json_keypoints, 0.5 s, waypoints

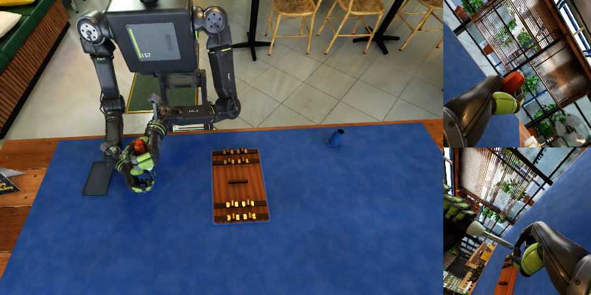R 539 -6 124, 8 100 6, 100 -8 -1, 0, tips 18 40 106, 20 52 108, 6 45 64, -10 43 57, -22 42 51. L 569 -47 306, 63 -77 14, -77 -64 -7, 0, tips 35 -64 102, 20 -37 68, 6 -36 68, -9 -32 63, -22 -31 61. Base. Camera 860 225 824, -53 0 -85, 4 100 -2
{"right": {"points": [529.9, -125.6, 116.3, 529.0, -5.4, 124.1, 549.0, -6.9, 123.9], "thumb": [18.3, 39.6, 106.5], "index": [19.6, 51.9, 108.3], "middle": [6.4, 44.6, 63.9], "ring": [-10.0, 42.9, 56.5], "little": [-21.9, 41.8, 51.4]}, "left": {"points": [493.9, 45.1, 288.7, 561.4, -53.3, 304.9, 576.7, -40.5, 306.4], "thumb": [35.0, -64.1, 102.2], "index": [19.6, -37.5, 67.7], "middle": [5.7, -36.2, 67.9], "ring": [-8.9, -32.3, 63.5], "little": [-21.8, -30.8, 61.0]}, "base": [0.0, 0.0, 0.000]}

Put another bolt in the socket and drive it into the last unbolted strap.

{"right": {"points": [529.8, -125.4, 116.8, 528.8, -5.2, 124.6, 548.8, -6.7, 124.4], "thumb": [19.3, 44.7, 103.6], "index": [20.1, 48.0, 106.0], "ring": [-10.3, 42.3, 56.7], "little": [-21.5, 41.8, 51.3]}, "left": {"points": [492.1, 45.1, 289.6, 561.9, -51.8, 304.9, 577.0, -38.7, 306.3], "thumb": [34.6, -65.7, 101.5], "index": [20.7, -47.5, 58.3], "middle": [5.1, -46.1, 59.8], "ring": [-10.2, -44.1, 54.2], "little": [-22.7, -40.9, 46.2]}, "base": [0.0, 0.1, 0.000]}
